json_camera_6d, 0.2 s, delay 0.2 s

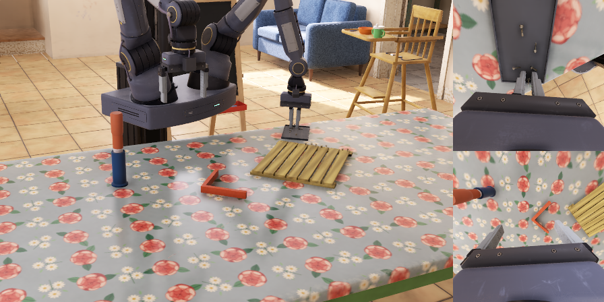R -118 -154 1586, -2 93 36, 87 -16 47, 110. L 256 -100 2159, -2 93 35, -97 -10 21, 12. Base. Camera 1446, 2 -93 -36
{"right": {"position": [-0.118, -0.154, 1.586], "rotation": [-0.495, -0.318, 0.809, 0.869, -0.161, 0.468], "gripper": 0.110}, "left": {"position": [0.256, -0.100, 2.159], "rotation": [-0.235, 0.341, -0.910, -0.972, -0.102, 0.213], "gripper": 0.012}, "base": [0.000, 0.000, 0.000]}

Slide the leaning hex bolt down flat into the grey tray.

{"right": {"position": [-0.118, -0.155, 1.586], "rotation": [-0.495, -0.318, 0.809, 0.869, -0.161, 0.468], "gripper": 0.110}, "left": {"position": [0.256, -0.099, 2.160], "rotation": [-0.235, 0.340, -0.911, -0.972, -0.102, 0.213], "gripper": 0.000}, "base": [0.000, 0.000, 0.000]}
